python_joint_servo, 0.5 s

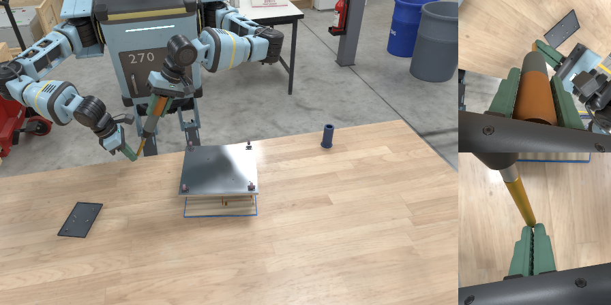R joints 96 40 -92 99 -83 64 -40, 473 -113 190, -3 41 -91, 100 8 0, 2. L joints 103 26 -78 99 -84 73 94, 467 -12 342, 4 -49 -87, 36 -81 47, 34. Torso joints 486. Base. Camera 1445 56 927, -77 12 -62, 18 98 -4
right.servo_j([1.672, 0.703, -1.611, 1.728, -1.448, 1.114, -0.695])
right.gripper.move(0.002)
left.servo_j([1.793, 0.448, -1.353, 1.730, -1.467, 1.274, 1.649])
left.gripper.move(0.034)
torso.move(0.486)
base.move(0.000, 0.000, 0.000)

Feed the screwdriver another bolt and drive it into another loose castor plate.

right.servo_j([1.671, 0.705, -1.609, 1.730, -1.444, 1.113, -0.698])
right.gripper.move(0.000)
left.servo_j([1.783, 0.452, -1.345, 1.749, -1.489, 1.274, 1.347])
left.gripper.move(0.001)
